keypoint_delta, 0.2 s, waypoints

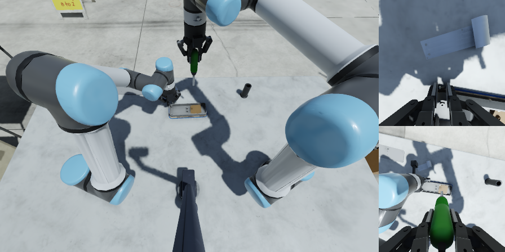R 20 479 568, 1 100 0, 98 0 21, 31. L -110 810 579, 0 100 0, 97 0 25, 16. Camera 845, 0 89 46, 100 0 0

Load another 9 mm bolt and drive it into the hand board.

R500499500510500502491500498 L500504501499499501499499501
